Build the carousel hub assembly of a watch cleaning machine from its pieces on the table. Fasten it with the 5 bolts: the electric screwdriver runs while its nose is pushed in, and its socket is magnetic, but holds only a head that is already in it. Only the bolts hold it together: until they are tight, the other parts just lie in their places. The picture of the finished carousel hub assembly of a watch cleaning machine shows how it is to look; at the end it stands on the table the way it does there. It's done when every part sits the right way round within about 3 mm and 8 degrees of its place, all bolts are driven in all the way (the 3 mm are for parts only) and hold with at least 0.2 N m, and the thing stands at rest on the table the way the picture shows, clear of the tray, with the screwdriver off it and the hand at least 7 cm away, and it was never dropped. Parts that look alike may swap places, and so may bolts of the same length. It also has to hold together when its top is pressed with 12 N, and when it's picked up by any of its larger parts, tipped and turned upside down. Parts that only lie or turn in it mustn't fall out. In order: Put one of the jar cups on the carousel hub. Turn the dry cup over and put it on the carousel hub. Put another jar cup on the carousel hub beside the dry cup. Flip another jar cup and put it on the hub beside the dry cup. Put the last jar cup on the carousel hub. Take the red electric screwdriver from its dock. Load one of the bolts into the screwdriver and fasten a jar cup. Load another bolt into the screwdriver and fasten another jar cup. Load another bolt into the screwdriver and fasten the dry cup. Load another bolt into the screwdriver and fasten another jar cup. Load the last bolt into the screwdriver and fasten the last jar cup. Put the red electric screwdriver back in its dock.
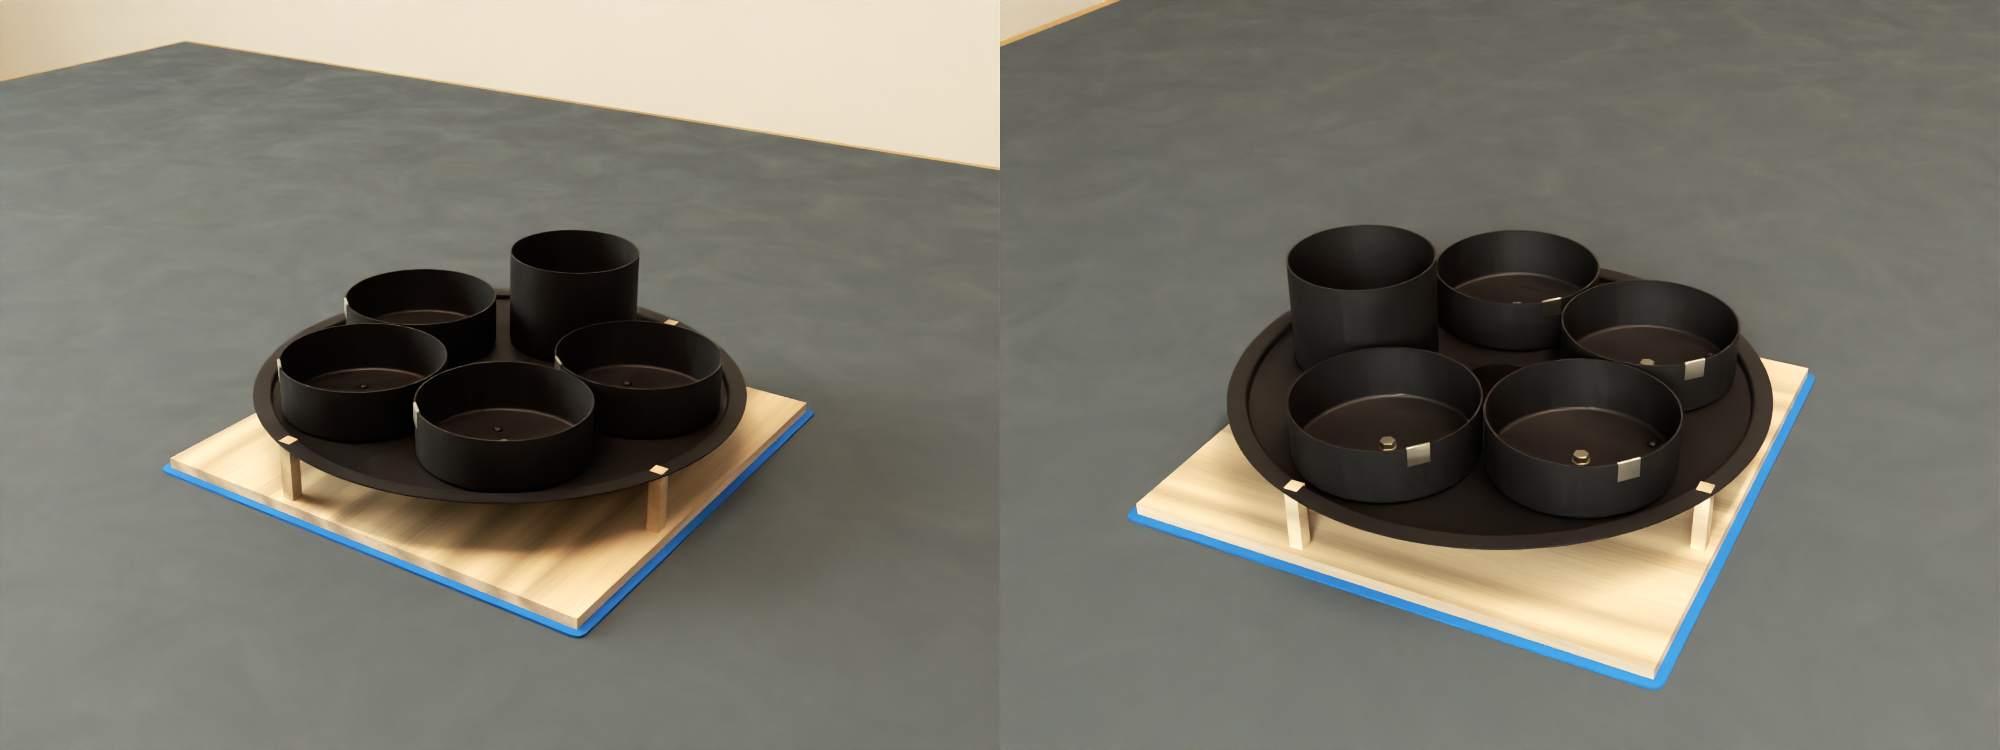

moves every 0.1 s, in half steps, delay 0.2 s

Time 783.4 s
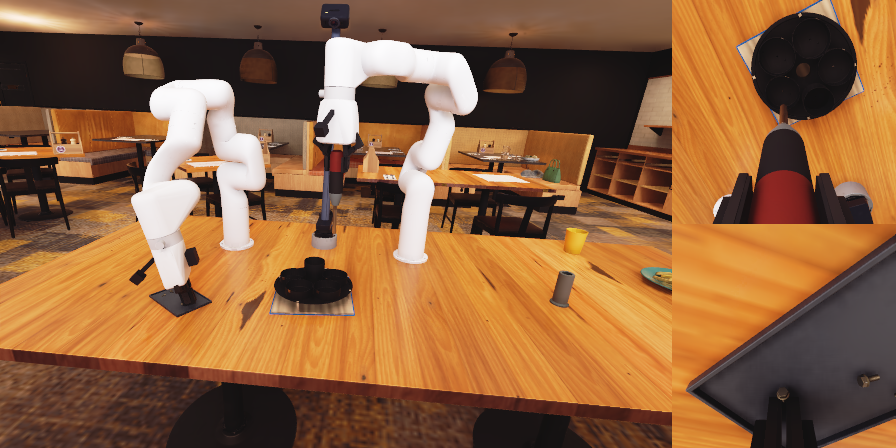C517 R412616448522597505477500597002e406487524 L504529473500600500409500541037e587480539

hold
hold
hold
hold
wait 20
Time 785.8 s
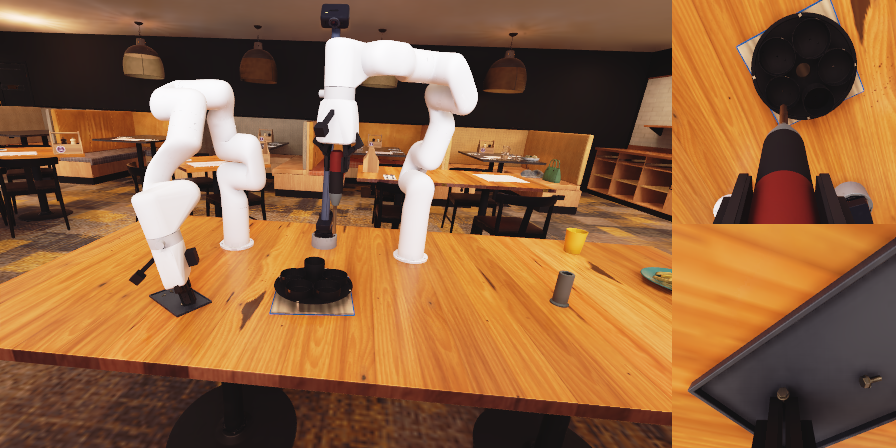C517 R412616448522597505476500597002e406487524 L504529473500600500409500541037e587480539

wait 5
R500500502 L494498503
R500492502 L486498503
R500474502 L469500507
R500456500502504498500 L447502511
R502448504506516495500 L425506517
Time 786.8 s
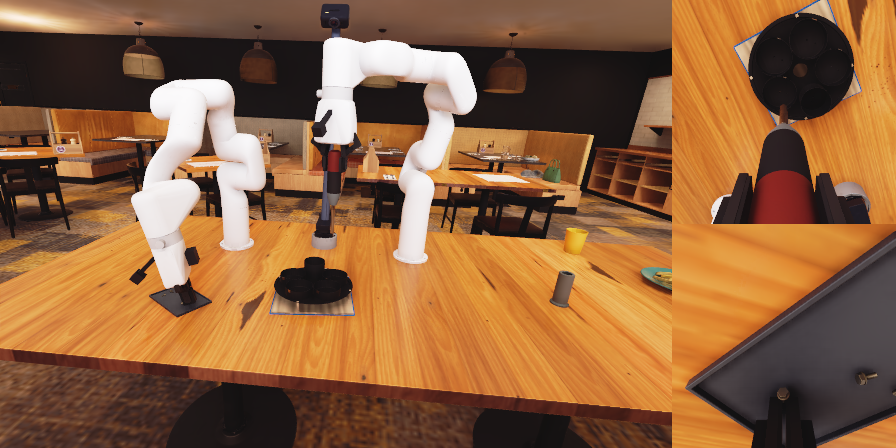C517 R412614448522597505477500597002e406487524 L502529473500600500409500541037e586480539

R507446507511530493500 L407504519
R511452511517546490500 L399504520
R516464519525562487500 L395506518500500502500
R518474522531574487500 L394510521
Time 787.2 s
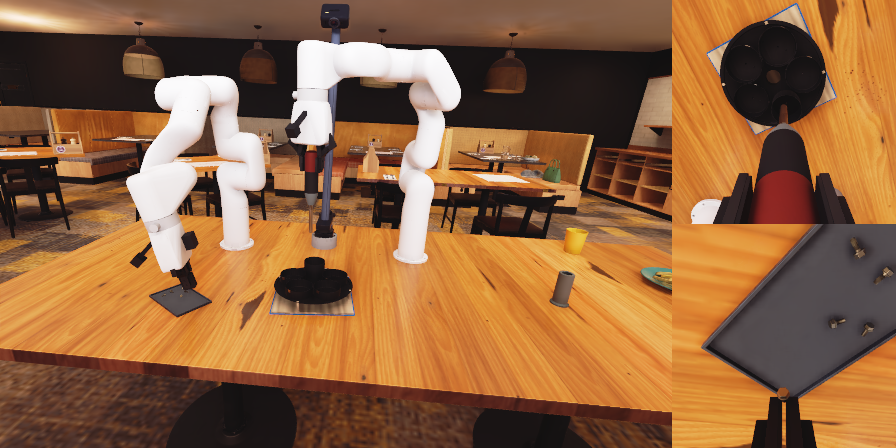C517 R413603449527596506492496600002e407484531 L485531477500600500409500541037e574479538

R520480522537578486500 L394508523
R520484522541580484500 L398508524e412530501
R520486524543576486500 L410508521
R521486526545574488500 L425510517
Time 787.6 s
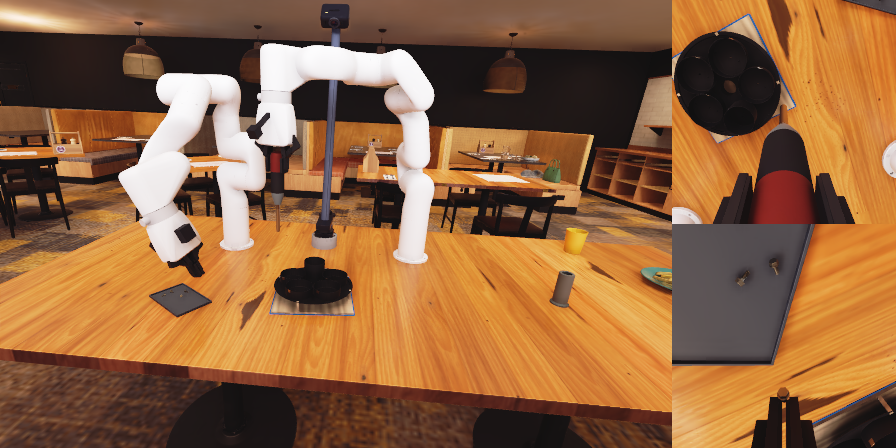C517 R417598454541591510544471585002e408483535 L462533482500600501409500541037e554483537

R520486524549574489500 L445512511
R518488524553572489500 L468514503
R521490528555568489500 L486510501
R521492528559568490500 L496506500
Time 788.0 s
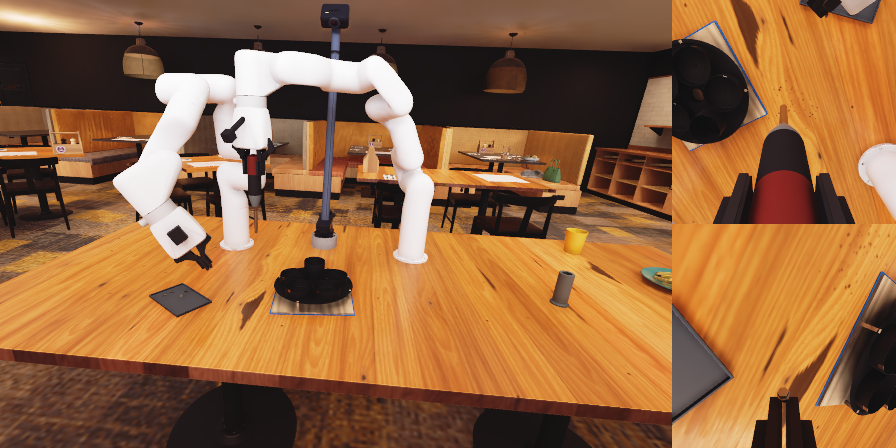C517 R422595459555582513576444533002e408482536 L447536485500600500409500541037e539490536

R521490526561566490500 L500502500
R521490526563562492500
R521492528567560491500
R523494526569556491500
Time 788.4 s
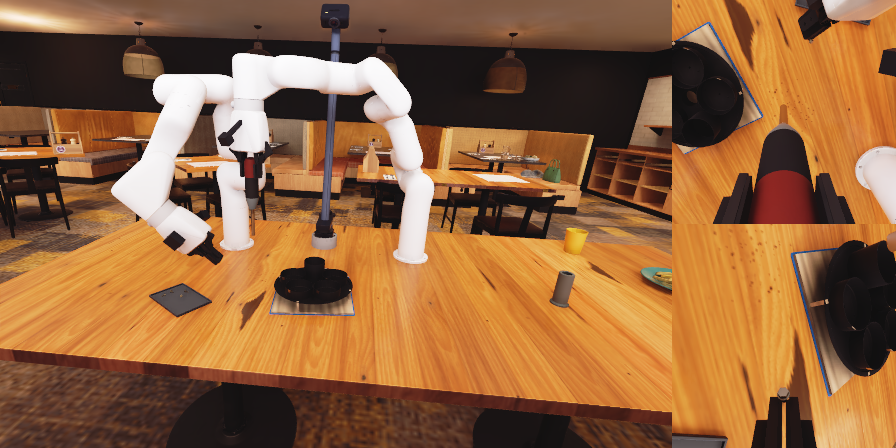C517 R426592465569571516571438467002e407482536 L446538485500600500409500541037e538490536

R521498528574554493500
R525496528570548493500
R529494525562540496500
R532490523552530497500
